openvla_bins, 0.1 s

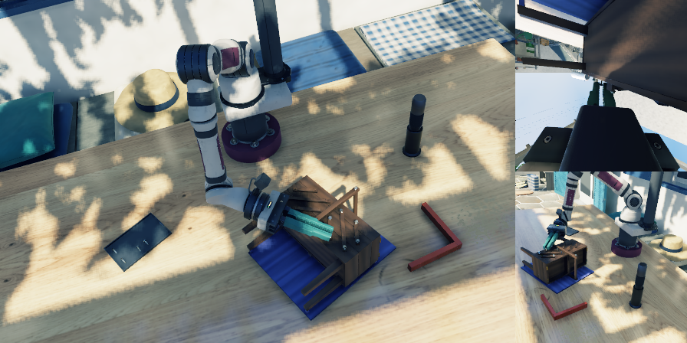R 141 125 955, 92 35 -19, 39 -72 58, 6. Camera 947, -14 -66 -74

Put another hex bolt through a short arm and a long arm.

128 128 128 128 128 128 67
